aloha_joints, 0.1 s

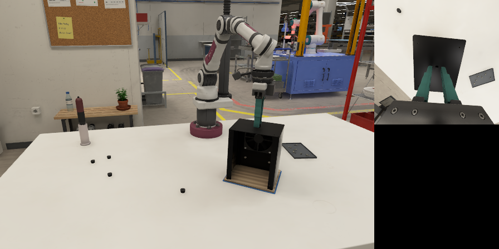R joints -6 34 76 -24 83 -70, 463 47 212, 0 -1 -100, -79 61 0, 22. Camera 1206 -345 497, -92 19 -34, 20 98 -1
[-0.101, 0.587, 1.333, -0.415, 1.443, -1.222, 0.28]

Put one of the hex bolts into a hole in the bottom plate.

[-0.102, 0.572, 1.304, -0.437, 1.500, -1.244, 0.28]
